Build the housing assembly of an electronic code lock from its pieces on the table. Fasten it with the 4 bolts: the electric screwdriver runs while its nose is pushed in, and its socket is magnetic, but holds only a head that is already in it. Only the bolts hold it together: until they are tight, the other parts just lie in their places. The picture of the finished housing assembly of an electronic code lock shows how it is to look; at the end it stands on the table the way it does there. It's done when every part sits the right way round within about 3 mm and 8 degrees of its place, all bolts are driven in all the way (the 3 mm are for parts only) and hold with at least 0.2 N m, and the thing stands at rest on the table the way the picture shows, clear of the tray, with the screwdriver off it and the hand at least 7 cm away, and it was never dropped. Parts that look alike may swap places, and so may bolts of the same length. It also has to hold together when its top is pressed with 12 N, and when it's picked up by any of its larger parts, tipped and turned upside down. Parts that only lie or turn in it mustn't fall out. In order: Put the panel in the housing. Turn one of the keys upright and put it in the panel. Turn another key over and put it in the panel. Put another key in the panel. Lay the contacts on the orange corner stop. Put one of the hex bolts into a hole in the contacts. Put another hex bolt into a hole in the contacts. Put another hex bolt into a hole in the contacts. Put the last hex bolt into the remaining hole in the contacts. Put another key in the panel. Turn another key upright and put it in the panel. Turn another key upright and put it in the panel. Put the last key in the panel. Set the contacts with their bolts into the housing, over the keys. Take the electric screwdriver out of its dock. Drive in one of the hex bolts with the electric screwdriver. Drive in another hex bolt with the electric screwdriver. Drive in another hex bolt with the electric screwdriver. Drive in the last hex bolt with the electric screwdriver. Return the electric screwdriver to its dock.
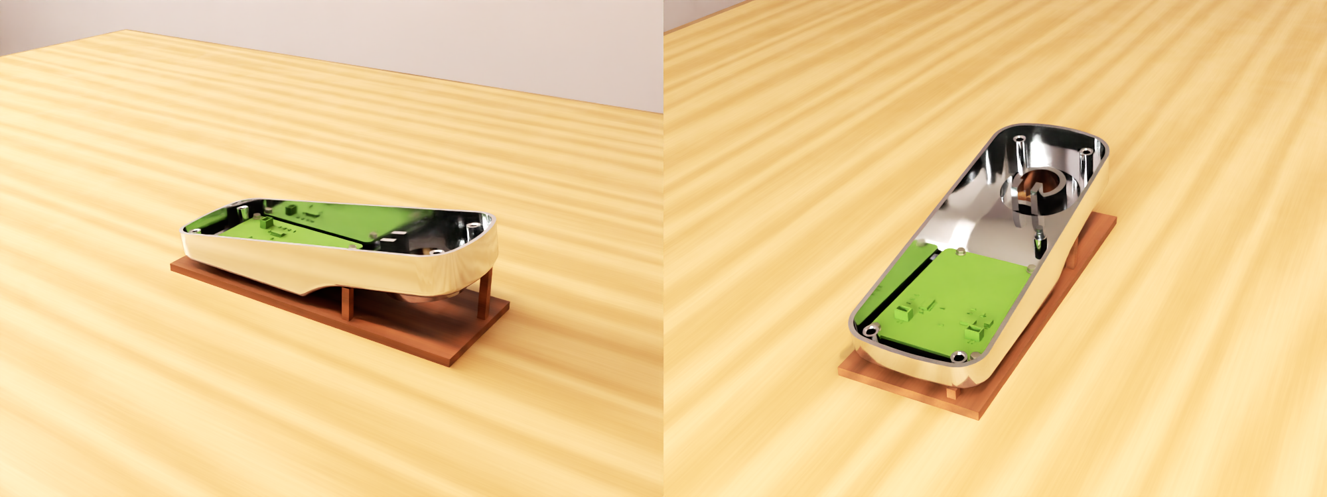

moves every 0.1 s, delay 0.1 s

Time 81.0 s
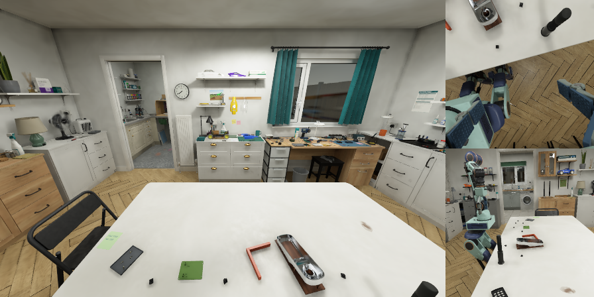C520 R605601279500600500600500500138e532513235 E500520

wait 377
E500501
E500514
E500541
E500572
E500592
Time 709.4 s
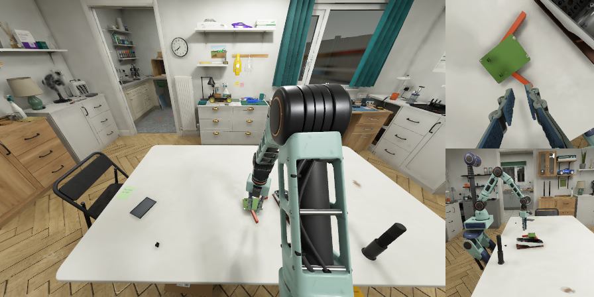C533 R532658360501600500594499466025e528521303 E501533

R453501487500476501500
R455501487500477500500
R456502488500478500500
R456502488499478500500
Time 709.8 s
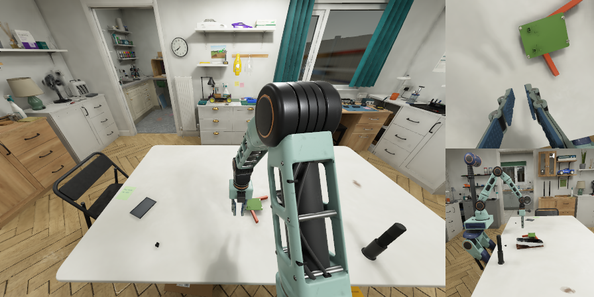C533 R512659354501600500600499501025e521520301 E501533

R455500487499477501500
R454498486500476501500
R456498485500476501500
R455499485500476502500
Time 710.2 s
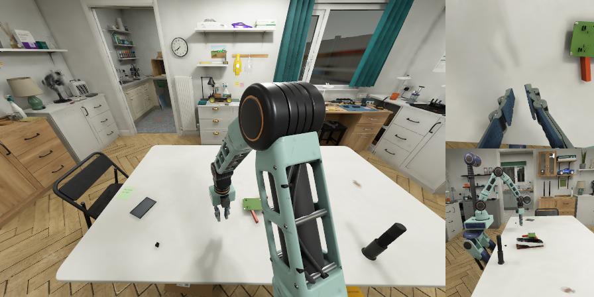C533 R493659349501600500594499535025e515520299 E501533

R454500486500476503500
R454500486500477503500
R454500486501476503500
R453500487501476504500
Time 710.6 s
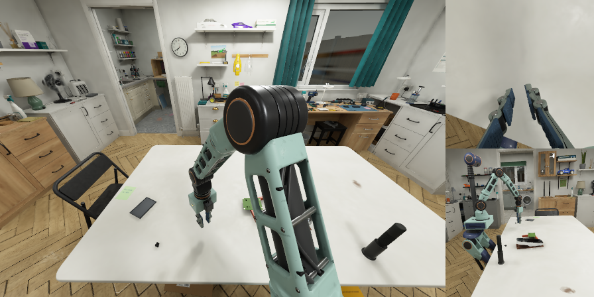C533 R473659342498600500575502566025e510521299 E501533

R453499487501476504500
R454500485501477503500
R456501485502477503500
R455503485502476504500
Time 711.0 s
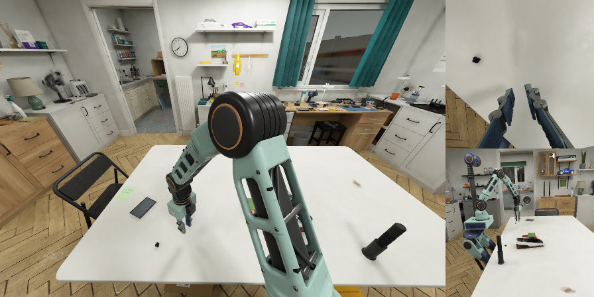C533 R453658337493600500547503588025e504523300 E501533

R455505485502476504500
R456510486502477503500
R457515486502478503500
R466519489502482503500
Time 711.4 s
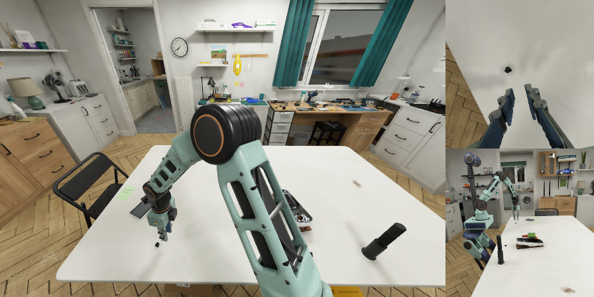C533 R434662331489599500513502599025e497528303 E501533

R477519493502488502500
R488515496501494502500
R495510499501498501500
R500505501
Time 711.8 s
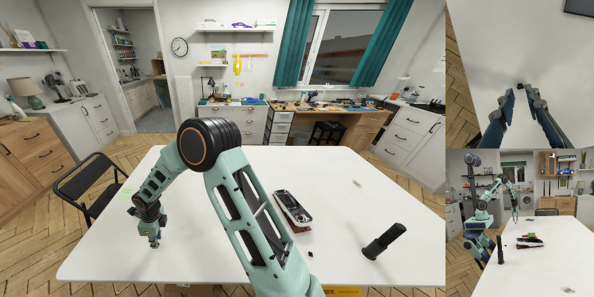C533 R425669328487599499497500600025e490535306 E501533

hold
hold
hold
hold
hold
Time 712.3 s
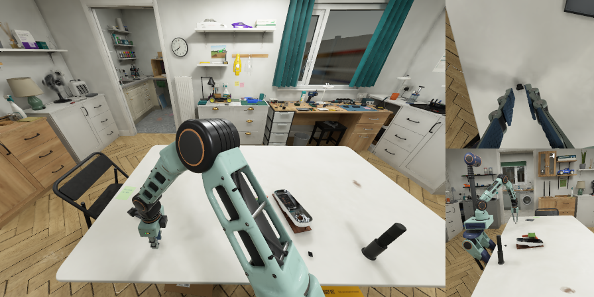C533 R425670328487599500497500600025e489536306 E501533

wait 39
R500502500
R500504500
R499506499500501500500
R498508499
R498509499500501500500
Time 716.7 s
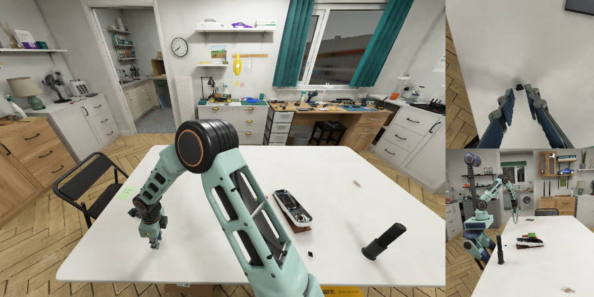C533 R425671328487599500498500600025e488536306 E501533

R499508500
R499506501
hold
hold
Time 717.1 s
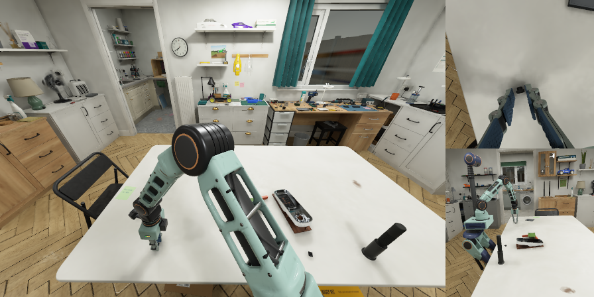C533 R424675328487599500498500600025e486538307 E501533

R500500500
hold
R500500500500500500485
hold
hold
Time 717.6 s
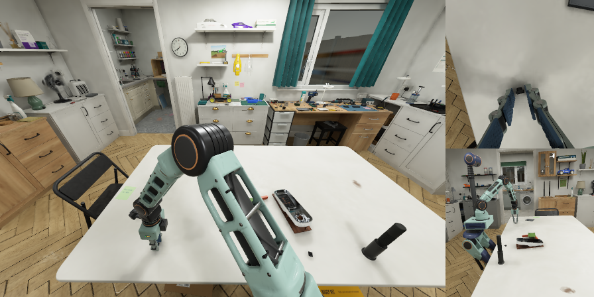C533 R424675328487599500498500600021e486539307 E501533

hold
hold
R500500500500500500494
R500500500500500500504
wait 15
R500499500
R500497500502498499500
R500496500506492496500
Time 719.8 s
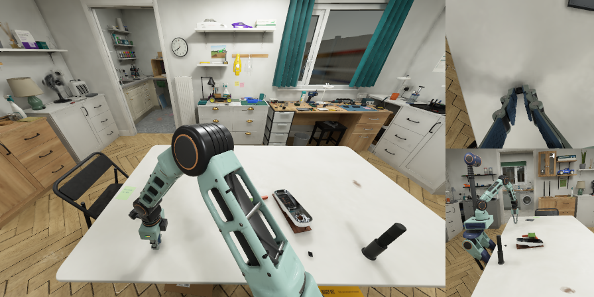C533 R424675328487599500498499600015e486538307 E501533

R499495499510486492500
R498496498515479488500
R497497498519473485500
R497499497520472483500
